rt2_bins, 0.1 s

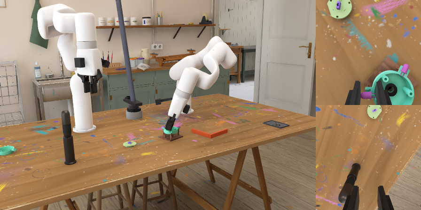R 490 -400 311, 0 0 -100, 90 45 0, 28. L 471 -24 84, -22 -32 -92, -83 56 0, 23. Camera 1656 -730 516, -85 46 -24, 48 88 -3

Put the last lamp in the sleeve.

0 128 128 128 128 128 128 175 128 128 127 128 128 128 197
